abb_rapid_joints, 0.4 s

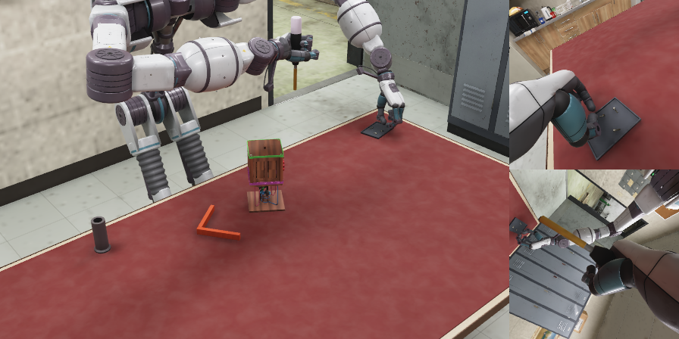R joints 113 34 -98 124 30 9 -33, 519 236 454, 49 87 -3, -87 49 -1, 0, tips 47 75 129, 29 49 83, 7 48 83. L joints 91 98 -111 99 135 -15 -45, 466 641 23, 0 -18 -98, -99 11 -2, 0, tips 24 -44 133, 27 -72 136, 8 -54 93. Torso joints 487. Base. Camera 1909 -1137 1180, -67 53 -51, 63 78 -2
T_ROB_R: MoveAbsJ [113.3,34.2,-97.9,123.9,29.8,8.8,-33.3], vmax, fine, tool0;
T_ROB_R: g_MoveTo 0.0;
T_ROB_R: Set_thumb [47.5,75.3,128.6];
T_ROB_R: Set_index [29.4,48.6,83.3];
T_ROB_R: Set_middle [7.2,47.8,82.7];
T_ROB_L: MoveAbsJ [91.4,97.8,-111.5,98.6,134.6,-14.5,-45.0], vmax, fine, tool0;
T_ROB_L: g_MoveTo 0.0;
T_ROB_L: Set_thumb [24.1,-44.4,133.1];
T_ROB_L: Set_index [27.0,-71.9,135.7];
T_ROB_L: Set_middle [8.4,-53.9,93.1];
Set_torso [486.6];
Set_base [0.0,0.0,0.0];

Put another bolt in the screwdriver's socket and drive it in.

T_ROB_R: MoveAbsJ [113.9,34.2,-98.3,124.0,30.0,8.7,-32.8], vmax, fine, tool0;
T_ROB_R: Set_thumb [46.1,79.2,126.5];
T_ROB_R: Set_index [30.7,54.6,72.9];
T_ROB_R: Set_middle [6.8,55.8,72.7];
T_ROB_L: MoveAbsJ [92.5,96.9,-114.0,98.6,137.4,-13.4,-48.8], vmax, fine, tool0;
T_ROB_L: Set_thumb [24.2,-44.5,133.1];
T_ROB_L: Set_index [27.0,-71.9,135.6];
T_ROB_L: Set_middle [8.4,-54.2,92.5];
Set_base [0.0,-0.2,0.0];
